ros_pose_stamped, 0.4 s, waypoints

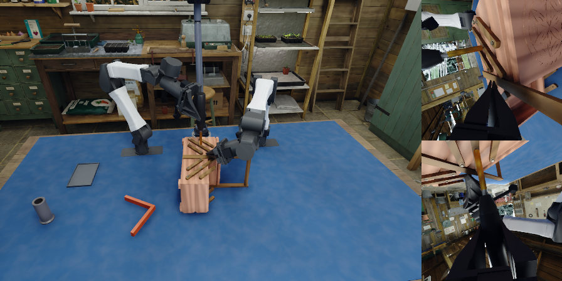R 274 -35 292, 63 71 -31, -74 67 1, 35. L 348 -13 174, -27 -84 -46, 45 31 -84, 3. Camera 1113 -134 744, -82 14 -55, 15 99 2
right_pose: {position: {x: 0.2745, y: -0.0346, z: 0.2924}, orientation: {x: -0.328, y: 0.741, z: 0.242, w: 0.534}}
right_gripper: {position: 0.0348}
left_pose: {position: {x: 0.3480, y: -0.0127, z: 0.1735}, orientation: {x: 0.273, y: 0.810, z: -0.519, w: 0.006}}
left_gripper: {position: 0.0031}

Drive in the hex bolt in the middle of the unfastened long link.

right_pose: {position: {x: 0.2745, y: -0.0346, z: 0.2924}, orientation: {x: -0.330, y: 0.739, z: 0.240, w: 0.536}}
right_gripper: {position: 0.0248}
left_pose: {position: {x: 0.3479, y: -0.0128, z: 0.1738}, orientation: {x: 0.274, y: 0.810, z: -0.519, w: 0.006}}
left_gripper: {position: 0.0039}
